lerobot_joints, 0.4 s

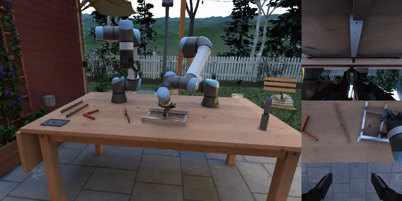R joints 9 12 81 92 90 9, 607 -193 324, 0 1 -100, 0 100 1, 85. L joints 27 35 90 72 75 11, 365 46 66, -81 11 -58, -14 -99 0, 7. Camera 1563 51 470, -95 -11 -28, -11 99 1
{"right_j1.pos": 9.4, "right_j2.pos": 11.5, "right_j3.pos": 80.7, "right_j4.pos": 92.3, "right_j5.pos": 90.1, "right_j6.pos": 9.4, "right_grip.pos": 100, "left_j1.pos": 26.5, "left_j2.pos": 35.4, "left_j3.pos": 89.8, "left_j4.pos": 72.0, "left_j5.pos": 74.5, "left_j6.pos": 11.2, "left_grip.pos": 8}

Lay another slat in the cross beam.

{"right_j1.pos": 9.4, "right_j2.pos": 11.6, "right_j3.pos": 80.7, "right_j4.pos": 92.3, "right_j5.pos": 90.0, "right_j6.pos": 9.4, "right_grip.pos": 100, "left_j1.pos": 26.9, "left_j2.pos": 37.4, "left_j3.pos": 89.8, "left_j4.pos": 73.5, "left_j5.pos": 74.3, "left_j6.pos": 11.0, "left_grip.pos": 0}
